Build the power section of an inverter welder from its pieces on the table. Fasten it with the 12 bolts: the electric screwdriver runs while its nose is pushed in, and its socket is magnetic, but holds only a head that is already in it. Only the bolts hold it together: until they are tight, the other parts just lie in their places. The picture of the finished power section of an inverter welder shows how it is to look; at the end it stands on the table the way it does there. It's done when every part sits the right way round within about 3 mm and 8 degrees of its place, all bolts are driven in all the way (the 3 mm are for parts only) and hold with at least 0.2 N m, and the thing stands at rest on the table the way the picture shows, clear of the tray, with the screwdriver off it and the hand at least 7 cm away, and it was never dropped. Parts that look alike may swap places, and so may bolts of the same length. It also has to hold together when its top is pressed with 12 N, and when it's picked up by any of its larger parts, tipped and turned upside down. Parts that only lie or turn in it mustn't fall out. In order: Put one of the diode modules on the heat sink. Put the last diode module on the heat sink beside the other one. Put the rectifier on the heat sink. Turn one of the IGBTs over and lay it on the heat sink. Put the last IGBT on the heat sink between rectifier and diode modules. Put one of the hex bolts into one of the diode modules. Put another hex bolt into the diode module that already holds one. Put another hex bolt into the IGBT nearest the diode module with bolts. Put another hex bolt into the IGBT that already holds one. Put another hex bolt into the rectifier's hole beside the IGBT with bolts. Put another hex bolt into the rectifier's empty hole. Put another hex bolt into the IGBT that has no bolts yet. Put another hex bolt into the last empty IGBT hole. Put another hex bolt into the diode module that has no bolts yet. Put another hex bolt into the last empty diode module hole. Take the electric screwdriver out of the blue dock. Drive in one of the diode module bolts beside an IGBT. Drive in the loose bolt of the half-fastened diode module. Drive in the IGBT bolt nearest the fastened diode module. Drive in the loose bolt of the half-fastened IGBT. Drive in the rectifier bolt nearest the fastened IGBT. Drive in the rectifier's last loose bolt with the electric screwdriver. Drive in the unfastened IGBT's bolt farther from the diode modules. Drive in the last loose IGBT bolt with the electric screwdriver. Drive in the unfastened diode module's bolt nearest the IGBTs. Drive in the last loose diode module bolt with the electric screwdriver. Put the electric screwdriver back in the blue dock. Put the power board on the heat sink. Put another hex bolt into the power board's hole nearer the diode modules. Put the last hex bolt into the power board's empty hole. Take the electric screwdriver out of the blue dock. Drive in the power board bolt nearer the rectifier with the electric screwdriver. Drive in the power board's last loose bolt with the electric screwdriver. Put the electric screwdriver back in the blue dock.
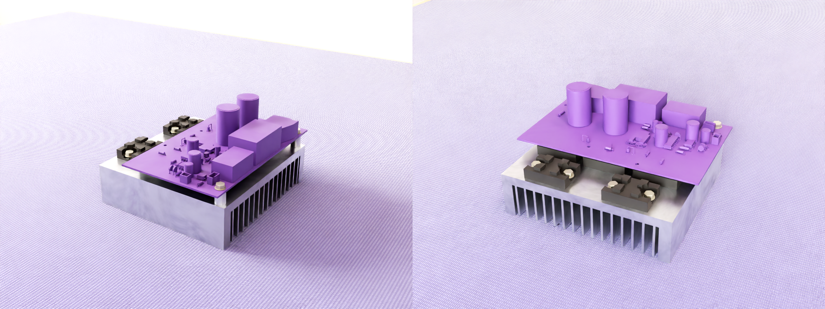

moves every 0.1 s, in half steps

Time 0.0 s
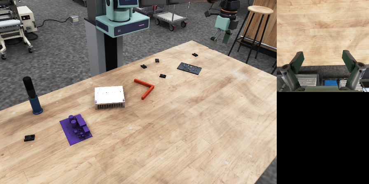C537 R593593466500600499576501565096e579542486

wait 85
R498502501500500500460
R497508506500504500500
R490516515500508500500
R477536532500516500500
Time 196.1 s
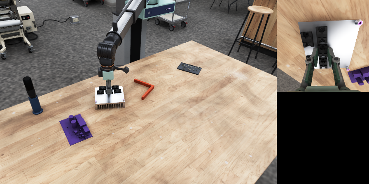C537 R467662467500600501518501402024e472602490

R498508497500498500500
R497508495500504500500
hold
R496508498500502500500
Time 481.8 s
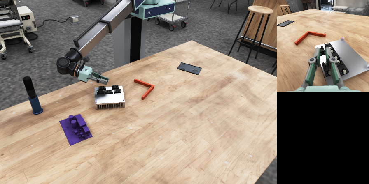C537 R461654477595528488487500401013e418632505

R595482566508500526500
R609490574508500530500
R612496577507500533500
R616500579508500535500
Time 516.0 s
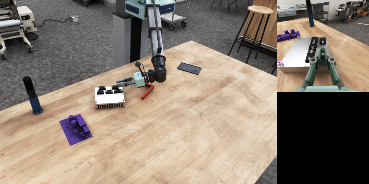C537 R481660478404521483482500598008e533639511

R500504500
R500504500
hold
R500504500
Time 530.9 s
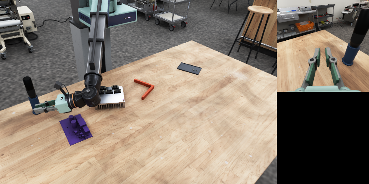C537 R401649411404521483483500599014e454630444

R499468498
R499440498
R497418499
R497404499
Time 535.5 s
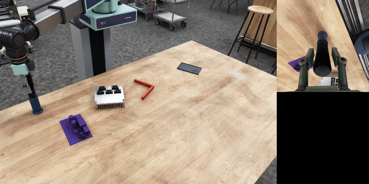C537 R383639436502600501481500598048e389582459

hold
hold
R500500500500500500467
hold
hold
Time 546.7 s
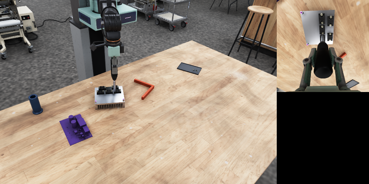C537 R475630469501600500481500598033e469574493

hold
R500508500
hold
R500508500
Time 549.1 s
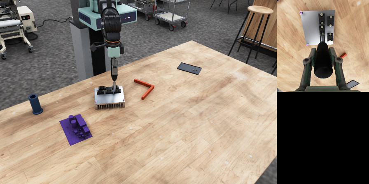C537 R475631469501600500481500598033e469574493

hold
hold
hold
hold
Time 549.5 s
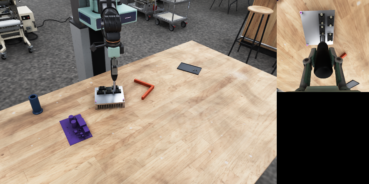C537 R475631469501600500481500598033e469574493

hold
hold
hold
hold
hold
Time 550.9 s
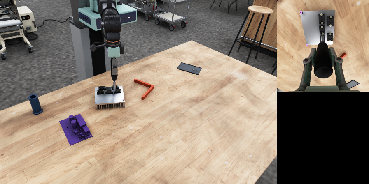C537 R475631469501600500481500598033e469574493

hold
hold
hold
hold
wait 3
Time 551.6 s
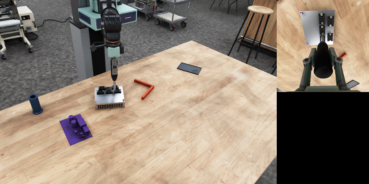C537 R475631469501600500481500598033e469574493

hold
hold
hold
hold
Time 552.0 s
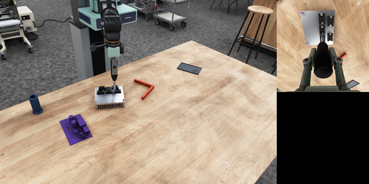C537 R475631469501600500481500598033e469574493

hold
hold
hold
hold
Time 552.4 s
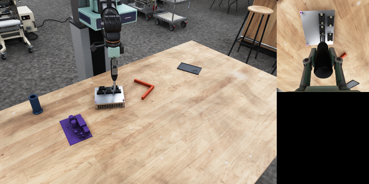C537 R475631469501600500481500598033e469574493

hold
hold
hold
hold
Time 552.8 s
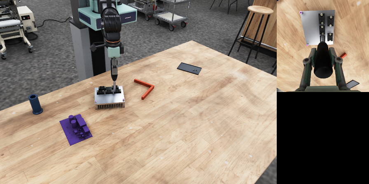C537 R475631469501600500481500598033e469574493

hold
R502498499
R503488501
R504474502
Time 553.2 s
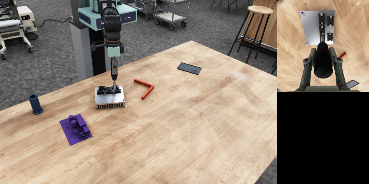C537 R475630468501600500481500598033e469574493

R509466504
R524468505
R536478507501500497500
R540492505
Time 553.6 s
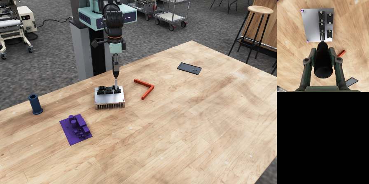C537 R478626469501600500481500598033e472570493

R532498505
R520500503
hold
hold
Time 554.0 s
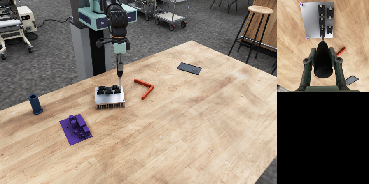C537 R482626470502600501481500598033e475570494

hold
hold
hold
hold
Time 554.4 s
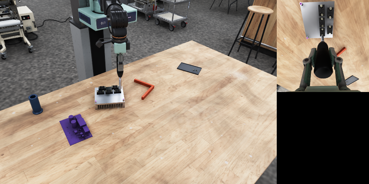C537 R482626470502600501481500598033e475570494

hold
hold
hold
hold
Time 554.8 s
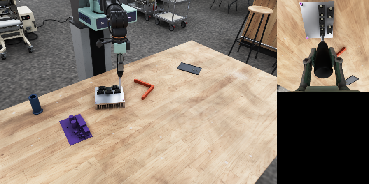C537 R482626470502600501481500598033e475570494

hold
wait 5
R500502500
R500506500
R500508500
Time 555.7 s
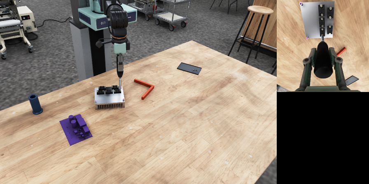C537 R482627470502600501481500598033e475571494

R500508500
R500508500
R500506500
R500504500
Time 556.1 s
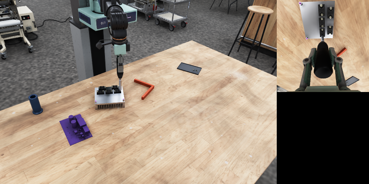C537 R482628470502600501481500598033e475572494

R500504500
R500502500
hold
R501498502
R502500503
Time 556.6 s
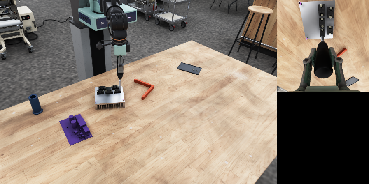C537 R482629470502600501481500598033e475572493

hold
R504500502
R504500502
hold
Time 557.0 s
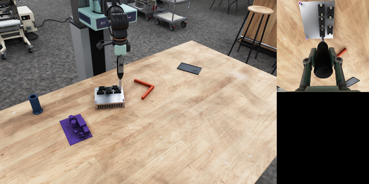C537 R483629470501600500481500598033e476572494

hold
R500500500
R497500499
hold
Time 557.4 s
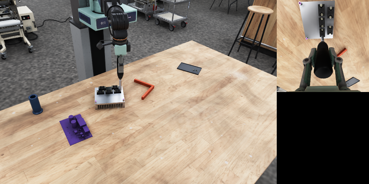C537 R483629470501600500481500598033e476572494

R497500499
hold
hold
hold
hold
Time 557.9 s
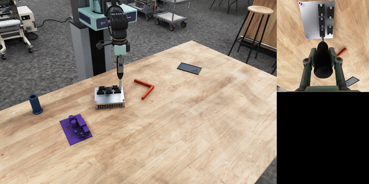C537 R482629470502600500481500598033e475572494

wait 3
R500504500
R500506500
R500508500
hold
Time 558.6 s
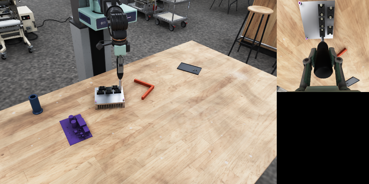C537 R482629470502600500481500598033e475573494

hold
R500506500
R500508500
hold
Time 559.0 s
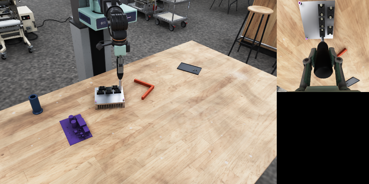C537 R482630470502600500481500598033e475573494

hold
hold
hold
R500508500
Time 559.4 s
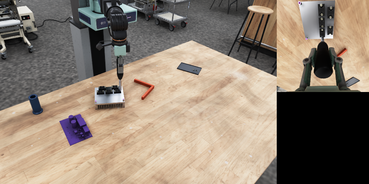C537 R482630470502600500481500598033e475573494

hold
hold
hold
hold
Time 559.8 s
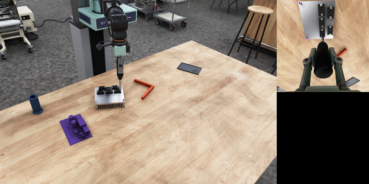C537 R482630470502600500481500598033e475573494

R500506500
R500508500
hold
hold
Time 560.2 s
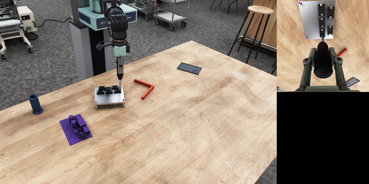C537 R482630470502600500481500598033e475573494

hold
hold
R500508500
hold
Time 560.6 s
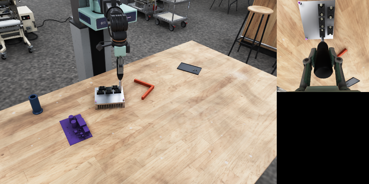C537 R482630470502600500481500598033e475574494

hold
hold
hold
R500508500
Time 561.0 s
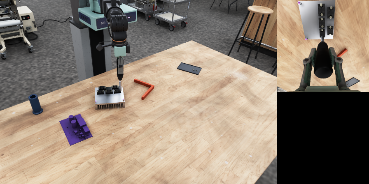C537 R482631470502600500481500598033e475574494

hold
hold
hold
hold
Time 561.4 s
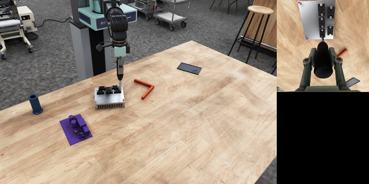C537 R482631470502600500481500598033e475574494

R500506500
R500508500
hold
hold
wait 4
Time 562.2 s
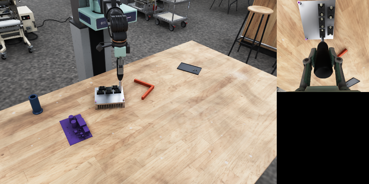C537 R482631470502600500481500598033e475574494

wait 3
R500504500
R500494500
R500482500
R496472500
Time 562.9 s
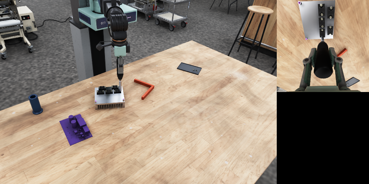C537 R482630470502600500481500598033e475573494

R485468497
R462472494
R444484490
R442494491
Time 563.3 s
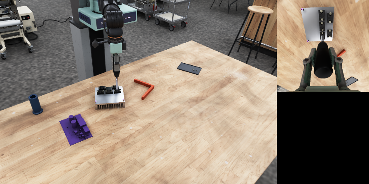C537 R477626469502600501482500598033e471570493

R451496495
R471498498
hold
hold
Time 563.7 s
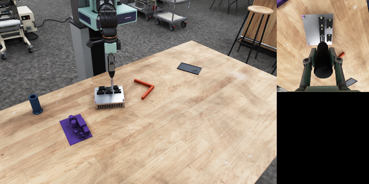C537 R472626468502600501482500598033e466570493

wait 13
R498500501
R497502499
R496506498
R496508498
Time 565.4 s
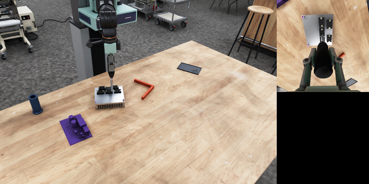C537 R471627468502600501482500598033e466570492

R497508499
R500508500
R500506500
R500504500
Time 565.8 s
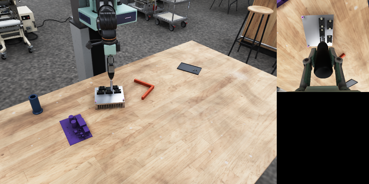C537 R471628468502600501481500598033e466572492

R500502500
hold
R500500500
hold
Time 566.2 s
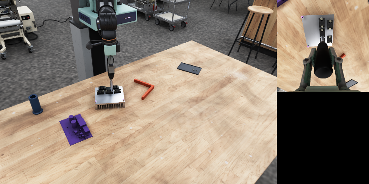C537 R471629468502600501481500598033e465572492

R501502497
R502502496
hold
R505502497
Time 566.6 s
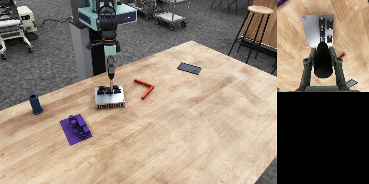C537 R471629468501600501482499598033e466572492

R503500498
R502500499
R500500500
R498500501
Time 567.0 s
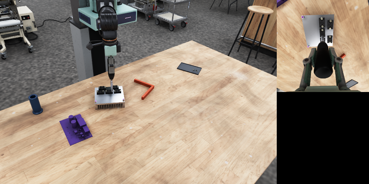C537 R472629468501600501482499598033e466572491

R497500502
R498500501
R498500501500500500500
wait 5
R500500500
R500502500
R500506500
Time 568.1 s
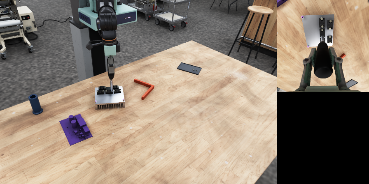C537 R471629468502600501481500598033e466572492

hold
R500508500
hold
hold
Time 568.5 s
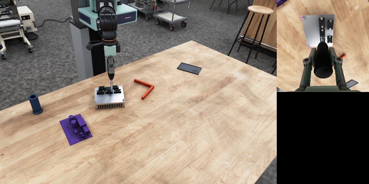C537 R471629468502600501481500598033e466573492

hold
R500506500
R500508500
hold
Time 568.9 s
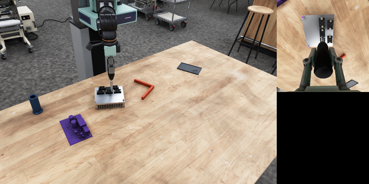C537 R471630468502600501481500598033e466573492

hold
hold
hold
R500508500
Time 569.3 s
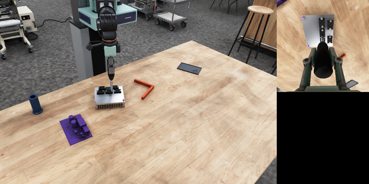C537 R471630468502600501481500598033e466573492

hold
hold
hold
hold
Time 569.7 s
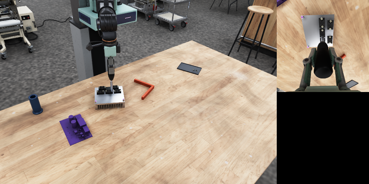C537 R471630468501600501481500598033e466573492

R500506500
R500508500
hold
hold
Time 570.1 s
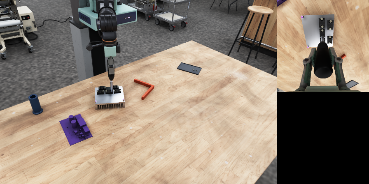C537 R471630468501600501481500598033e466574492

hold
hold
R500508500
hold
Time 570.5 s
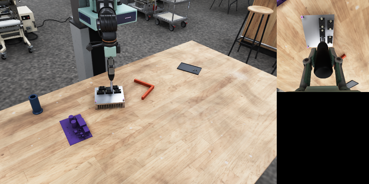C537 R471631468501600501481500598033e466574492

hold
hold
hold
R500508500
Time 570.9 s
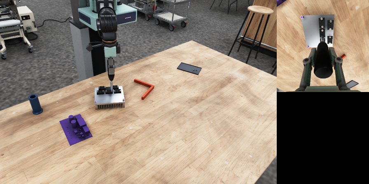C537 R471631468501600501481500598033e466574492

hold
hold
hold
hold
